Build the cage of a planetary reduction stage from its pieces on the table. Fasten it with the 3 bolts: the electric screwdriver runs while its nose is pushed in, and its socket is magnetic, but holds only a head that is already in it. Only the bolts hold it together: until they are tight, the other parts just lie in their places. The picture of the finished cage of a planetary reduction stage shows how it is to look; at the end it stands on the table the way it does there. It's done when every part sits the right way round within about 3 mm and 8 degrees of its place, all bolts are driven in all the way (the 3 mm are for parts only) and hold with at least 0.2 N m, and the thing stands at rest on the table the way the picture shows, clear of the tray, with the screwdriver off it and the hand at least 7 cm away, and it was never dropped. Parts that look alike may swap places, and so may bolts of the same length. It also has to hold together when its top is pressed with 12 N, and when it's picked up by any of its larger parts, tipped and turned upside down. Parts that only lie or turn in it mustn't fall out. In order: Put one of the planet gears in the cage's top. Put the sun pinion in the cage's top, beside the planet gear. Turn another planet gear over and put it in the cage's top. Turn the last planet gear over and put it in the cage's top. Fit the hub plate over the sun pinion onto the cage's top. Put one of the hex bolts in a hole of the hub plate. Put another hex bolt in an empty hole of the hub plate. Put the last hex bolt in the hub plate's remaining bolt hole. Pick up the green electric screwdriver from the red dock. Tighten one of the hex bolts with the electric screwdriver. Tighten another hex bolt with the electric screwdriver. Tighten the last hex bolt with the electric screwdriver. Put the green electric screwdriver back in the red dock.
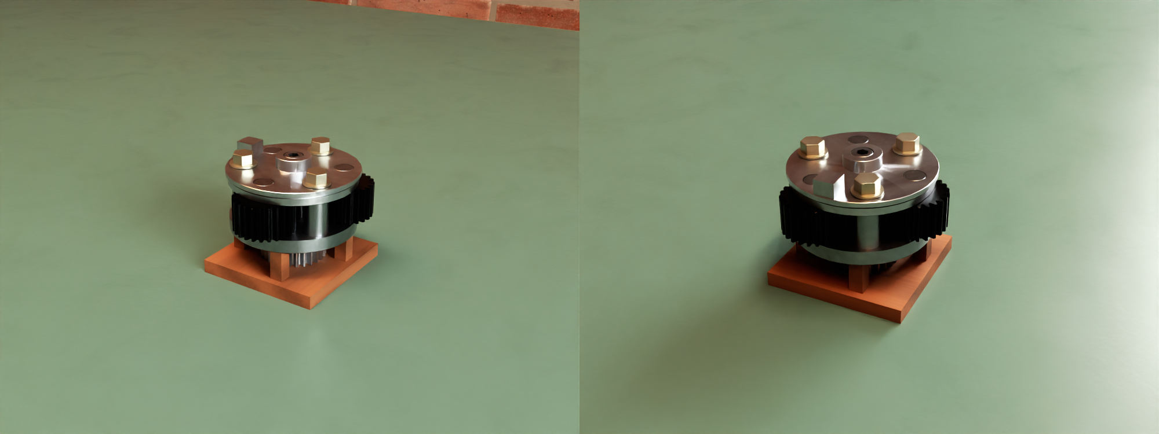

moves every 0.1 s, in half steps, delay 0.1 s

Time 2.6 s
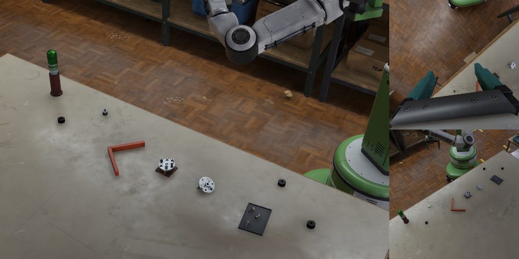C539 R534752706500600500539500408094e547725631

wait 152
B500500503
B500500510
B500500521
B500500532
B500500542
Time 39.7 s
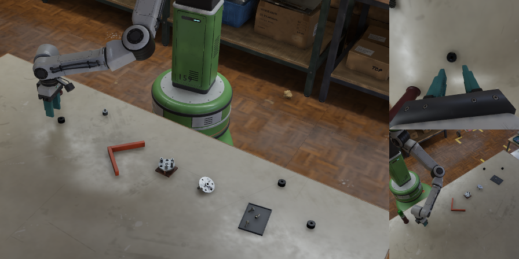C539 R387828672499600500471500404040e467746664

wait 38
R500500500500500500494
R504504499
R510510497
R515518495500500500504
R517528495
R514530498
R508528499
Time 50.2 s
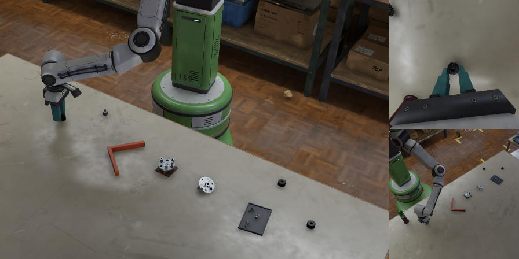C539 R395830670499600500478500402025e476747664

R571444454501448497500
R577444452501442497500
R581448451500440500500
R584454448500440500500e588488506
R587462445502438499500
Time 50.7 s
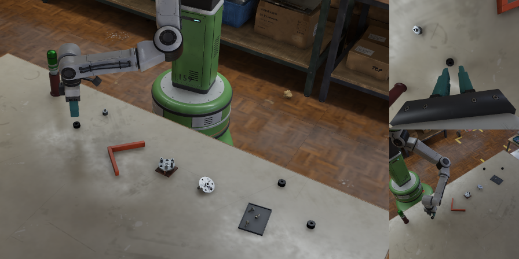C539 R414817658499600500527500404014e499745663

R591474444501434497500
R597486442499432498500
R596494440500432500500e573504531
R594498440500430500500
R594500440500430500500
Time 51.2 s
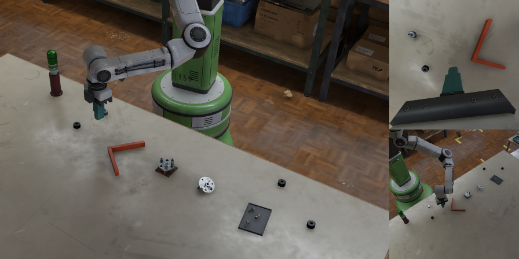C539 R441812641499600500581500442000e518745671

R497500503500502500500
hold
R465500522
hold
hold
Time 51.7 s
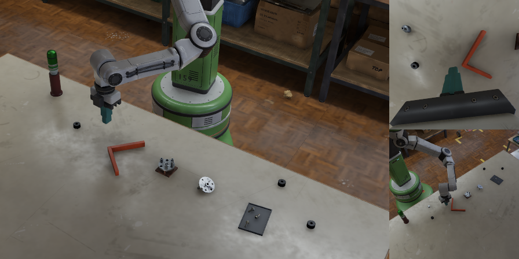C539 R441812641499600500581501441000e518746671

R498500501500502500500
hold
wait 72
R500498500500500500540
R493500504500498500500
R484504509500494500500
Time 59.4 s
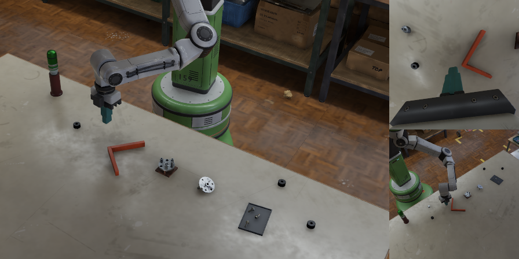C539 R441812641499600500581501441000e518746671

R468512519500486500500e475510495
R452518526500478500500
R435524533500472500500
R428530538500468500500
R427536540500468500500
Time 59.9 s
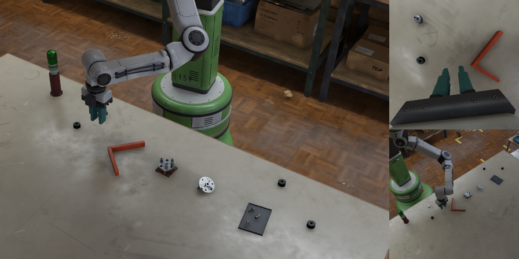C539 R427817648499600500591501459037e507752671

R429538540500468500500
R434538538500470500500e438528509
R439538534500474500500
R452532526498480501500
R466524517498486501500
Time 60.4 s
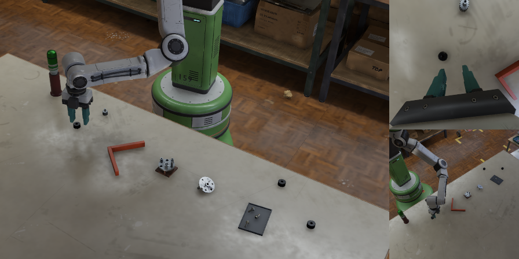C539 R411826656500600500598500481040e491759674

R480512509500490500500
R491504505500496500500
hold
hold
hold
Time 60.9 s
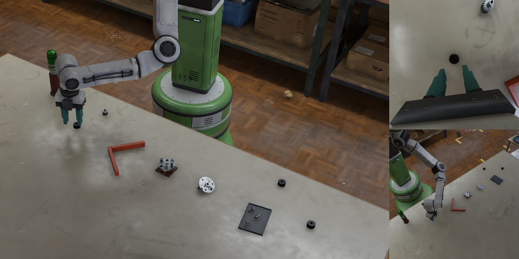C539 R408828658500600500599500486040e489761675

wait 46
R501502502500500500494
R504510507500498500500
R506520513500496500500
R507528515
R504530513500498500500
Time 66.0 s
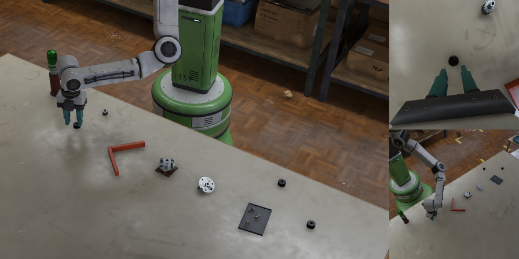C539 R409831660500600500599500488034e490763677

R502524508
R501518502500498500500
R500510500
R500504500
hold
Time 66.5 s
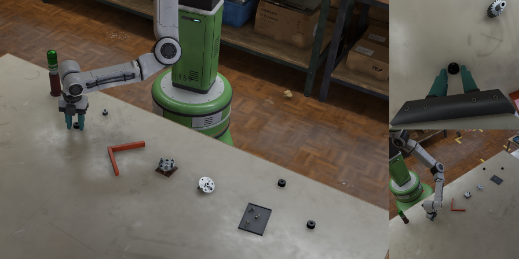C539 R409837661500600500599500489034e489764678

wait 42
R501500502
R499502503500500500466
hold
hold
hold
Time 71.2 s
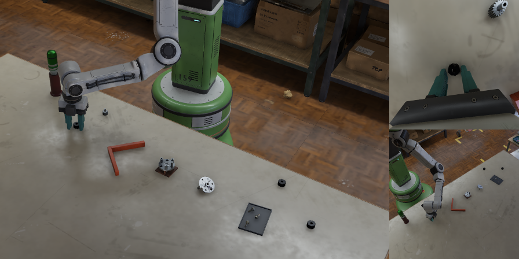C539 R409837661500600500599500489034e489764679

hold
hold
hold
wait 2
R501494502
R503486501e506492494
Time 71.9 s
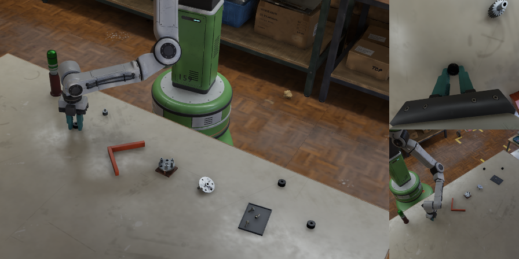C539 R409837661500600500599500489025e489764679

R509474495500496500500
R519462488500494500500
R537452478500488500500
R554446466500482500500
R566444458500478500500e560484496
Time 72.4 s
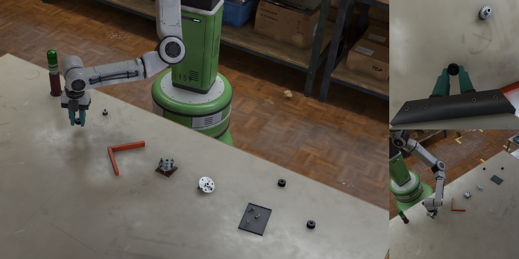C539 R416826657500600499600500498025e497762677

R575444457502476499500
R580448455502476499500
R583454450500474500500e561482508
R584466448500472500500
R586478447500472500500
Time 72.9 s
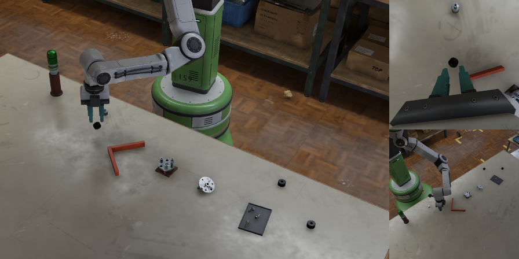C539 R435815646499600500598501518023e513757679

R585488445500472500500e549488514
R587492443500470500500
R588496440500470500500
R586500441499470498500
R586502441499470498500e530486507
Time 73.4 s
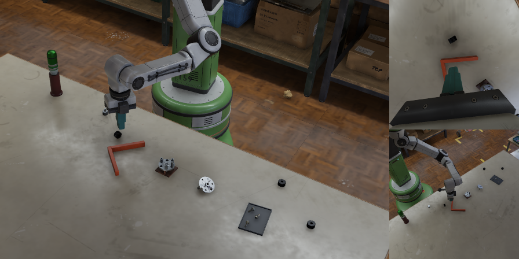C539 R460812629499600500589501546000e524755683

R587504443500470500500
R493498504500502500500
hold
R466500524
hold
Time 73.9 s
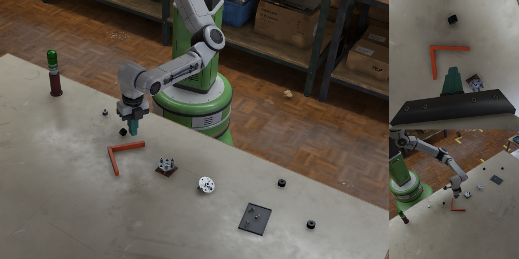C539 R463812627499600500587501550000e525755683

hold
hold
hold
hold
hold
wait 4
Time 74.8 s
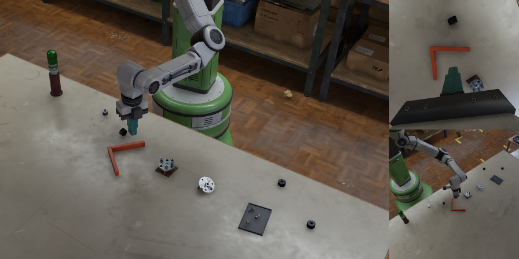C539 R463813627499600500587501550000e525755684

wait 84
R498500501500504500540
R496500506500514500500
R492502513500526500500
R486506523500544500500
R480510529500560500500e508488493
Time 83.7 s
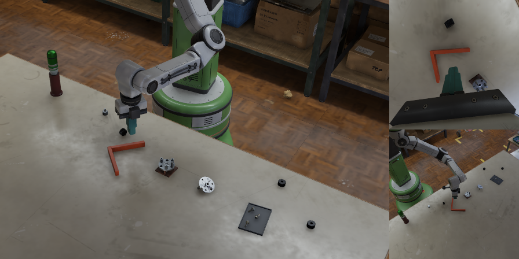C539 R461814631499600500596501527008e525754683

R477512533500570500500
R477514533500576500500
R476518535500578500500
R476518537500578500500e504482486
R476520537500576500500
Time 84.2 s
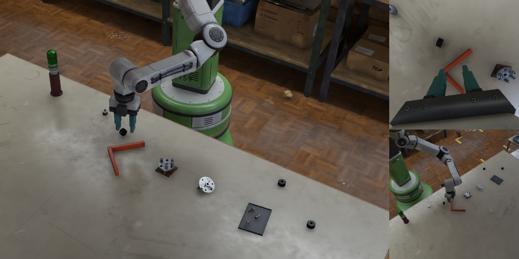C539 R455818639500600500594500466040e527751681

R476522537500576500500
R476524537500578500500
R478522536502578499500
R478522536502578499500e491482478
R478522536500574500500
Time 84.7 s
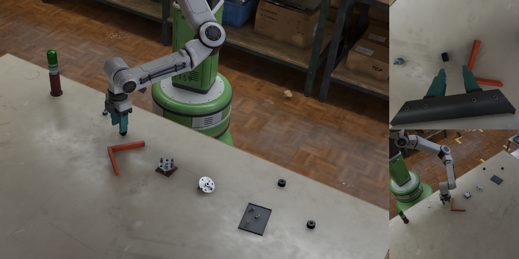C539 R449824648500600500550500413040e525747676

R477522534500570500500
R480518529500560500500
R486514521501542502500
R494508513501526502500
R498504507
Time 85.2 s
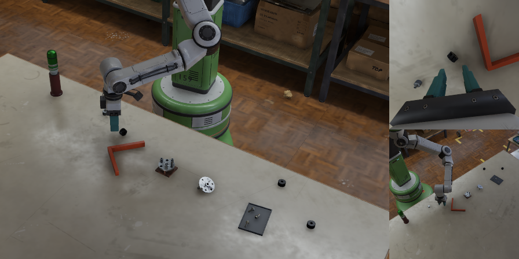C539 R445828655499600500505500400040e523745673

hold
hold
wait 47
R500498500
R500488500e498484494
R500470500e498466494
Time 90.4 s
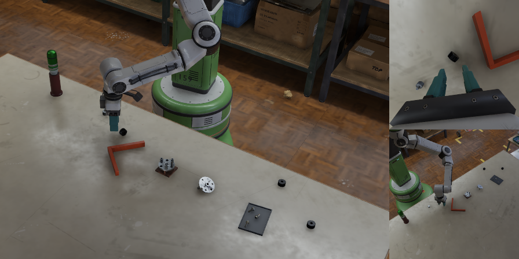C539 R445828655499600500504500400040e523744672

R500456500e497454499
R500450500e498450501
R500450500e498450501
R500458500e499456503
R501474502
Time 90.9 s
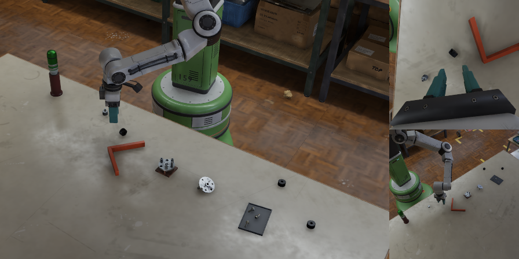C539 R445816655499600500504500400040e522731672

hold
hold
hold
hold
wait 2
B500502500
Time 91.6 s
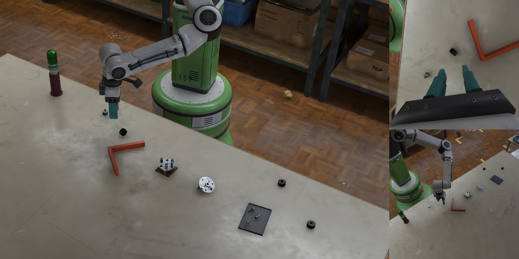C539 R445814655499600500504500400040e523731672

B501508500
B503516500
B504525500
B506533500
B507540500
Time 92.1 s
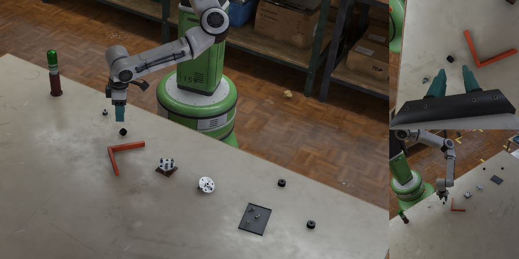C539 R454814650499600500504500400040e532731666

R499500498 B508547500
B509553499
B509557499
B510559500
B510560500
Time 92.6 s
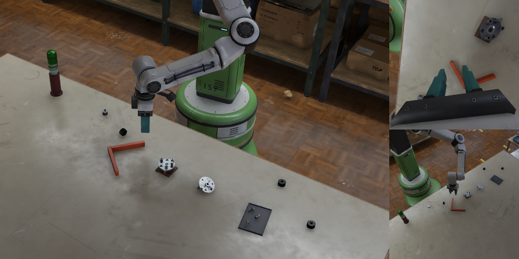C539 R479814634499600500504500400040e557731651

B510561500
B510559500
B509555500
B508551500
B508545500
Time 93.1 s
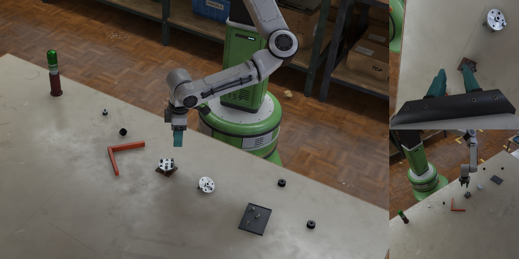C539 R509814616499600500504500400040e584731635

B507538500
B505530500
B503522500
B502513500
hold
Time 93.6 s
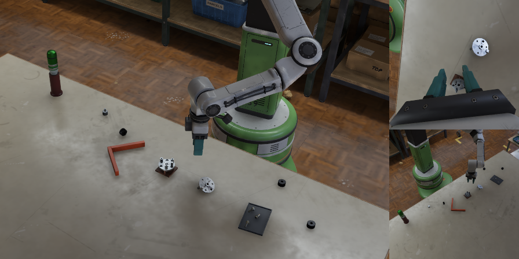C539 R519814610499600500504500400040e597731627

hold
hold
hold
hold
hold
hold
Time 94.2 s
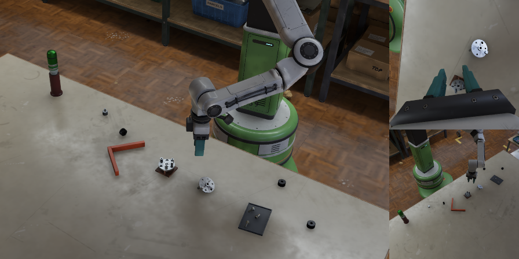C539 R519814610499600500504500400040e597731627

hold
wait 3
Re498492494
Re494470475
Re487448458
Re480438452
